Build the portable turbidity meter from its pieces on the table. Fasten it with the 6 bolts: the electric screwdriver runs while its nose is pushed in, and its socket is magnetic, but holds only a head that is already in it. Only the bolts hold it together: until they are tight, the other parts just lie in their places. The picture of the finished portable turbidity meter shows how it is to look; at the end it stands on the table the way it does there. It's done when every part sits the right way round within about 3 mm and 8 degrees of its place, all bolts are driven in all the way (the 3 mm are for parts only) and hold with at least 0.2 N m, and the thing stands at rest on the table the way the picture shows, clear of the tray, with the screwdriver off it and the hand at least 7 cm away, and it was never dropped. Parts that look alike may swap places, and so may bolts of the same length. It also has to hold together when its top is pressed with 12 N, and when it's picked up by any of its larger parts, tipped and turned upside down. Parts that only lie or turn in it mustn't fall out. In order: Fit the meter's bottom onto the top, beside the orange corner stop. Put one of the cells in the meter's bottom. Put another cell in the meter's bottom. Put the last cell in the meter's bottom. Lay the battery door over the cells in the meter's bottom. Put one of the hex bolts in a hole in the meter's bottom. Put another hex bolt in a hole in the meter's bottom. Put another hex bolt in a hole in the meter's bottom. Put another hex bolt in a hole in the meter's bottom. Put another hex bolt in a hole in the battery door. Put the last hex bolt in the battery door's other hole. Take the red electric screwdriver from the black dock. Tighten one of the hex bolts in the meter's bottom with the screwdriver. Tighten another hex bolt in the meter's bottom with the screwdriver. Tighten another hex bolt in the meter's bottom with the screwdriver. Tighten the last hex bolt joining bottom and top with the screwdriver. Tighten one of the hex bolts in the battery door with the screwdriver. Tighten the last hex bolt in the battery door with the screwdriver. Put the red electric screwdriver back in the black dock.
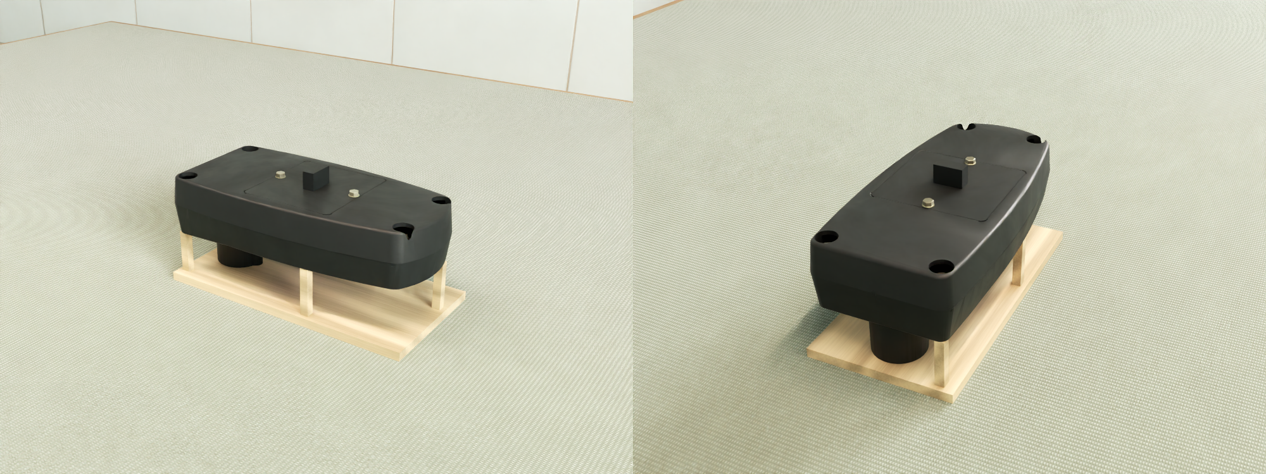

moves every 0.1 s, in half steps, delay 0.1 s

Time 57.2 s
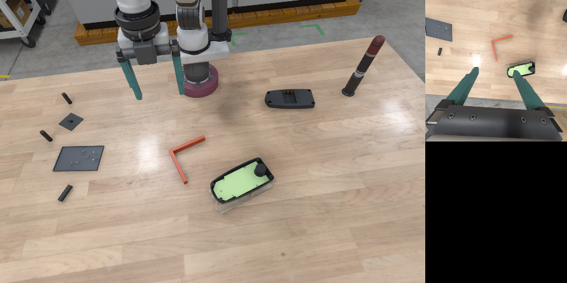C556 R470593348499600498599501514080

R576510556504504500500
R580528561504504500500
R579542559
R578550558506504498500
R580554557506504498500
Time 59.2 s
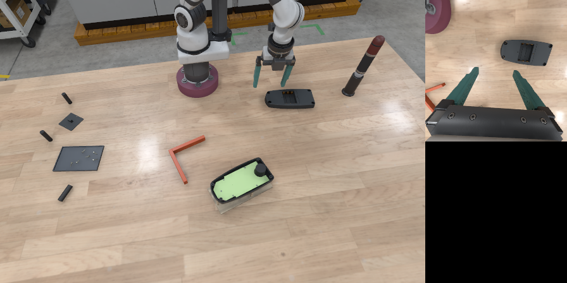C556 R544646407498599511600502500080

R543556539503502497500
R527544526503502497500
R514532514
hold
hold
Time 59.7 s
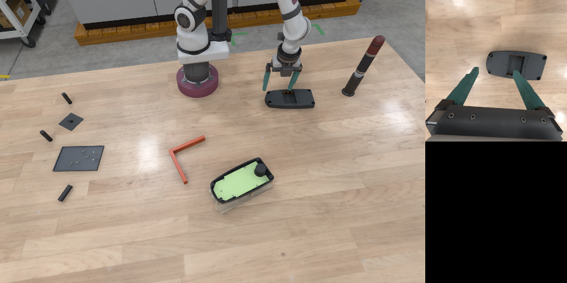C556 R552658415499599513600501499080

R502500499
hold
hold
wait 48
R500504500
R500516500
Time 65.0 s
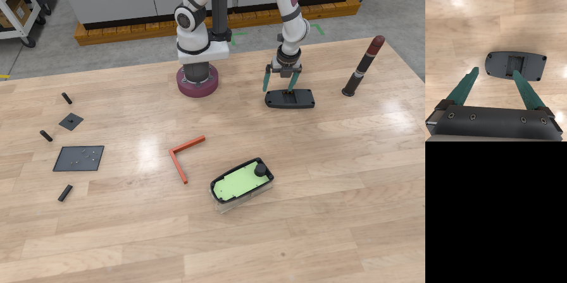C556 R552658415500599513600500499080

R499530503
R500544504
R500548506
R498542507
R500532504
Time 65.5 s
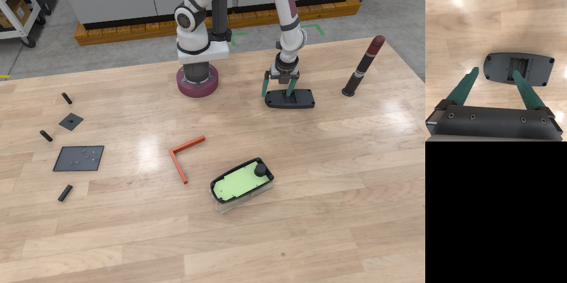C556 R552668416500599513600500499080

R499520503
R501512502
hold
hold
R500498500500500500460
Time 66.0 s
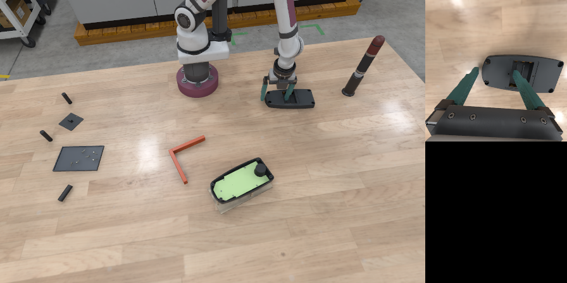C556 R552672416500599513600500499080

R498500501500500500460
R500500500500500500460
R500500500500500500460
R500500500500500500460
R500500500500500500490
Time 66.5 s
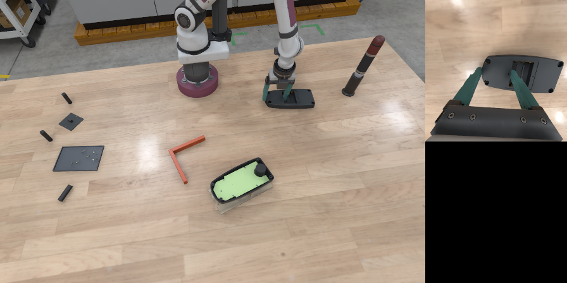C556 R552672416500599513600500499066

R500500500500500500490
R500500500500500500490
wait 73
R500496500
R499486498
R495474493
R489460478500496500500
R480452459500494500500
R471450436500490500500
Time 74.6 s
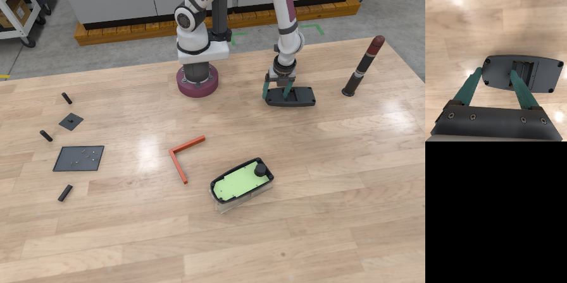C556 R551665413500599513600500501066

R462454418499488503500
R456458408499488503500
R453462407498488501500
R453468407498486501500
R453470407499486503500
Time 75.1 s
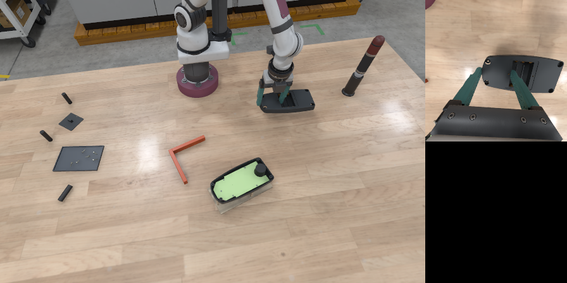C556 R540654392499599514599499511066

R452472405497486503500
R454474404496486501500
R453476402498486501500
R453476400498488501500
R452478399498488501500
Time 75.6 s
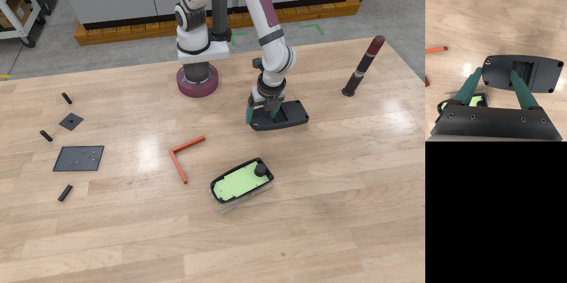C556 R528647367497599513597500523066

R452482399498486501500
R454486400498486501500
R455488402496486501500
R453492400496488501500
R452498399498488501500
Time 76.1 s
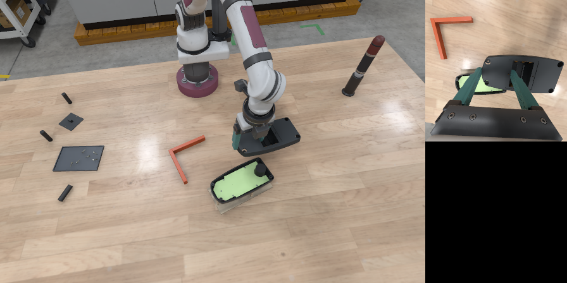C556 R517643342495599513594500534066

R454504398497486499500
R457510405497486499500
R461522421497488499500
R468530440498492501500
R479528463
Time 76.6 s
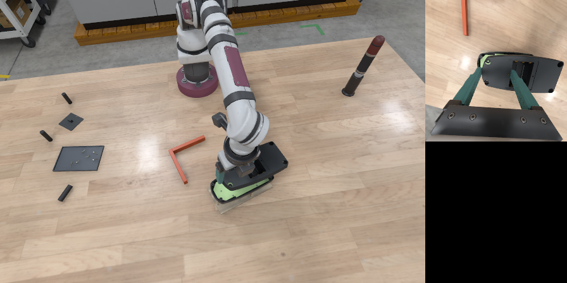C556 R506645319495599512590499544066

R491522482498498501500
R497512493
hold
hold
hold
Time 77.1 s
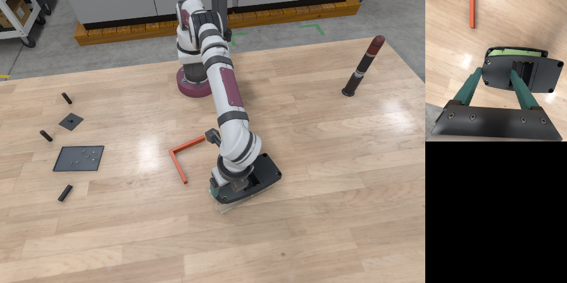C556 R504649316494599512589500545066

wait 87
R496504506
R492512512498500501500
R489522517
R489530521499500503500
R491532516
R497528508
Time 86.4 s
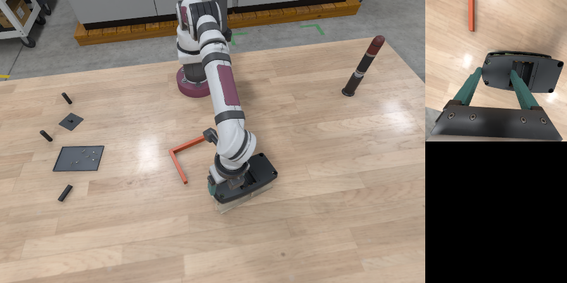C556 R501654319492599510589502545066

R501520502
R500510500
R497504499
R497504497
R499504496
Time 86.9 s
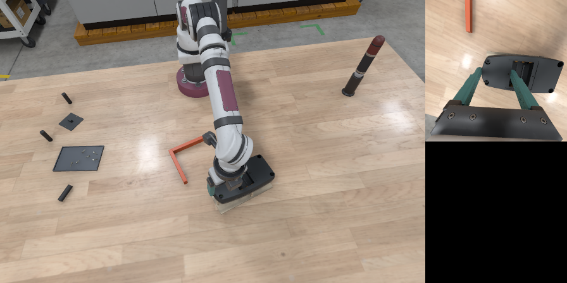C556 R501658320493599511589501545066

R503502497
R504502499
R503502503
R501502504
R500502504
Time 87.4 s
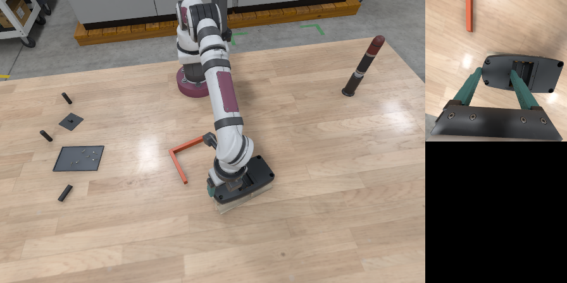C556 R501658320493599510589502545066

R496502501500500500500
R496504500
R497504497
R498504494
R499504496
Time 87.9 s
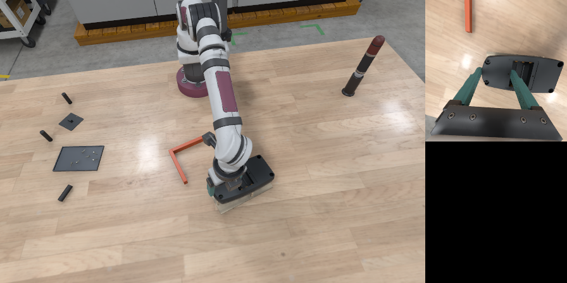C556 R501658320493599511589501545066

R501506497
R502506499497500499500
R501504502
R499502503
R497504503
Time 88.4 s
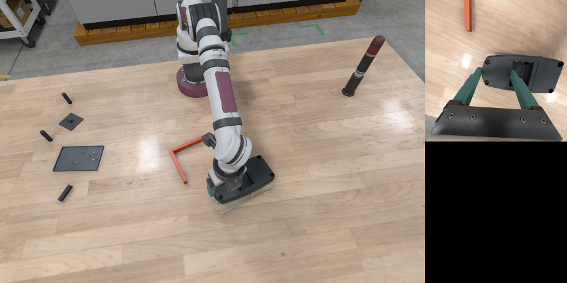C556 R501658320494599511589501545066

R496504501
R498504501
R500504500502498499500
hold
R498504501
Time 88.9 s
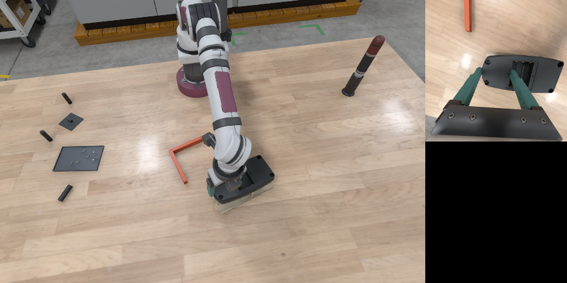C556 R501658320494599511589500545066

hold
hold
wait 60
R498504501500490500500
R494504500500476500500
R495502504500458500500
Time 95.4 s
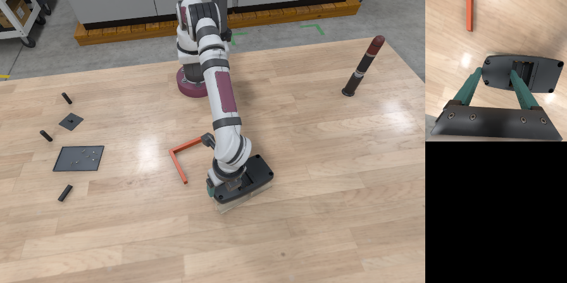C556 R501658320493599510586501552066

R497502508500442500500
R495502508500432500500
R488502507500432500500
R485502506500432500500
R485502506500432500500
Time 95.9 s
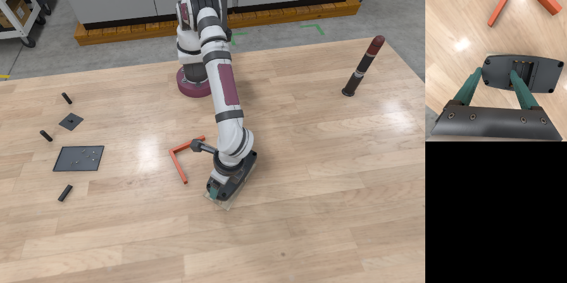C556 R499658321489599505545501589066

R486502508500432500500
R485502512500432500500
R487502516500432500500
R486502518500432500500
R483502522500436500500
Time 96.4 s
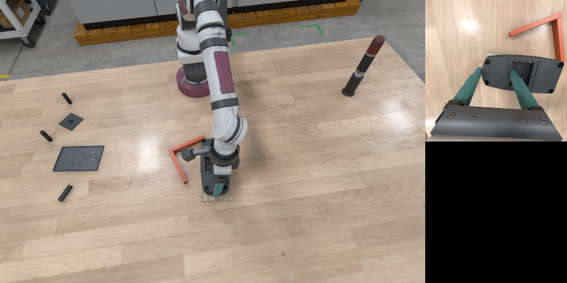C556 R495658324488599497485501599066

R477500524501440502500
R476502520501458502500
R477500518503478501500
R478502511
R480502508502498499500
